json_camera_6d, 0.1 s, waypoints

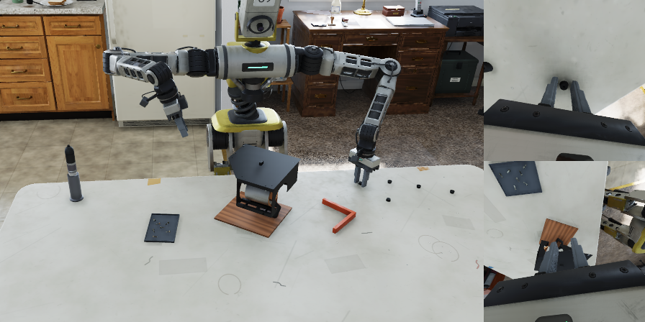R -189 -99 1668, 31 81 50, -13 -49 86, 25. L 454 79 1960, -3 87 50, -62 -41 67, 26. Base. Camera 1037, 3 -87 -49
{"right": {"position": [-0.189, -0.099, 1.668], "rotation": [-0.942, 0.331, 0.051, -0.126, -0.491, 0.862], "gripper": 0.025}, "left": {"position": [0.454, 0.079, 1.960], "rotation": [-0.787, 0.287, -0.547, -0.617, -0.406, 0.674], "gripper": 0.026}, "base": [0.000, 0.000, 0.000]}

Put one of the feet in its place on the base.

{"right": {"position": [-0.188, -0.099, 1.668], "rotation": [-0.942, 0.332, 0.051, -0.126, -0.491, 0.862], "gripper": 0.025}, "left": {"position": [0.455, 0.076, 1.958], "rotation": [-0.789, 0.276, -0.549, -0.613, -0.411, 0.675], "gripper": 0.026}, "base": [0.000, 0.000, 0.000]}
